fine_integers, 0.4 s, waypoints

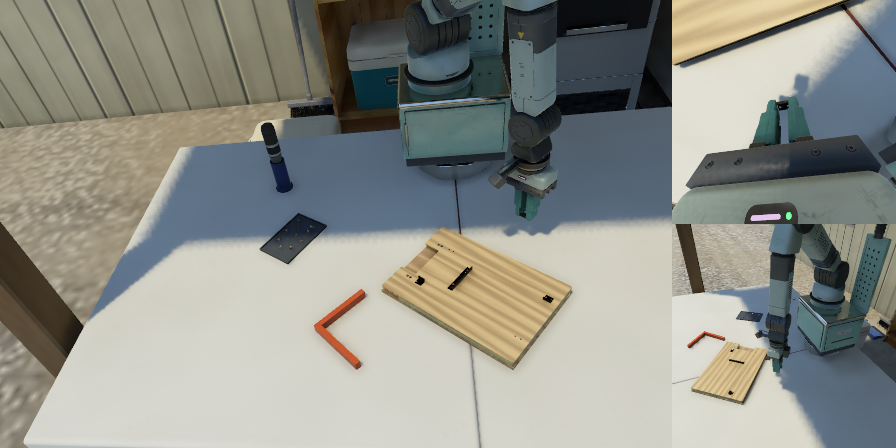R 311 138 836, 0 0 -100, -69 -72 0, 16. Camera 1205 -51 1654, -72 -19 -67, -10 98 -16
31051,13820,83636,-29106,11708,0,1578

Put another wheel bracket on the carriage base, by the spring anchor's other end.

35218,1501,82789,-29612,10532,-38,1297
